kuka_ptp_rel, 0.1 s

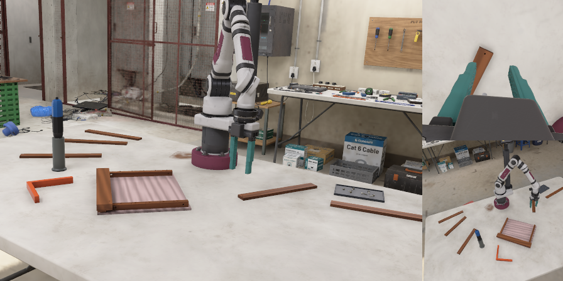R joints -46 26 118 -12 42 43, 245 249 94, 1 -1 -100, -10 -99 1, 45. Camera 1323 849 468, -81 -53 -24, -56 83 5

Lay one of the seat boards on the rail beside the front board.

PTP_REL {A1 -3.62, A2 0.56, A3 0.33, A4 0.67, A5 -0.85, A6 6.72}
